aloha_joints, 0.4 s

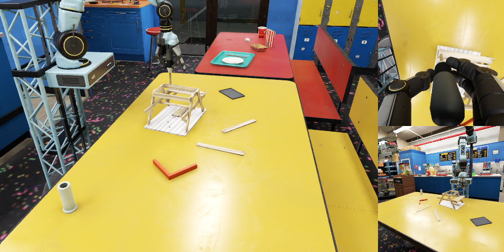R joints -41 14 -22 130 8 35 20, 503 166 246, 3 0 -100, 99 -13 3, 24, tips 0 -22 175, 30 18 177, 0 26 178, -30 95 176. Torso joints 510. Base. Camera 826 -1326 729, -12 86 -49, 99 14 -1
[-0.710, 0.245, -0.383, 2.272, 0.146, 0.617, 0.355, 0.16, 0.000, -0.022, 0.175, 0.030, 0.018, 0.177, 0.000, 0.026, 0.178, -0.030, 0.095, 0.176, 0.510, 0.000, 0.000, 0.000]

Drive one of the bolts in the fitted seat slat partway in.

[-0.656, 0.240, -0.331, 2.271, 0.139, 0.610, 0.130, 0.06, 0.000, 0.002, 0.164, 0.030, -0.001, 0.170, 0.000, 0.003, 0.169, -0.030, 0.094, 0.177, 0.510, 0.000, 0.000, 0.000]
